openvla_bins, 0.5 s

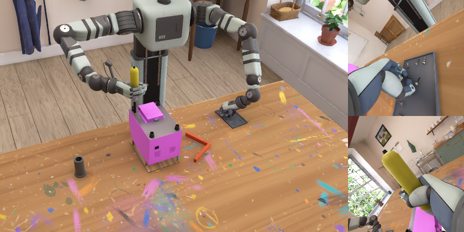R -117 -122 1567, 94 -18 30, 35 59 -72, 0, tips 14 39 101, 18 42 105, 6 39 103, -10 37 100. L 260 3 1958, -12 76 63, 95 27 -14, 3, tips 15 -28 90, 15 -51 92, 6 -36 62, -9 -34 55. Base. Camera 1218, 7 -77 -63

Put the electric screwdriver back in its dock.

128 128 128 128 128 128 0 128 128 128 128 128 128 128 128 128 128 128 128 128 128 128 128 128 128 13 128 128 128 128 128 128 128 128 128 128 128 128 128 128 128
